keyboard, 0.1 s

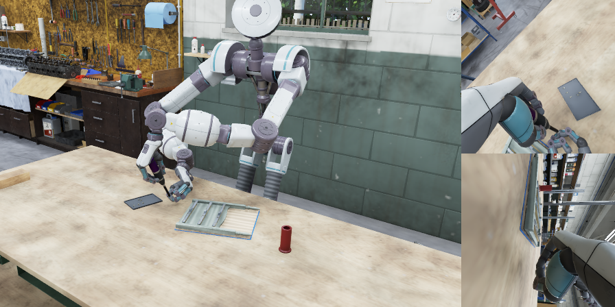R -246 810 1669, -58 53 -62, 64 -18 -75, 0, tips 24 50 133, 28 65 135, 9 54 86. L -295 675 1626, 36 89 30, 63 -46 62, 23, tips 20 -30 153, 33 -72 154, 7 -74 154. Base. Camera 1608, 1 33 94, 100 -3 0

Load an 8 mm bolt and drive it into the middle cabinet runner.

L> d1 f3 w2 x15
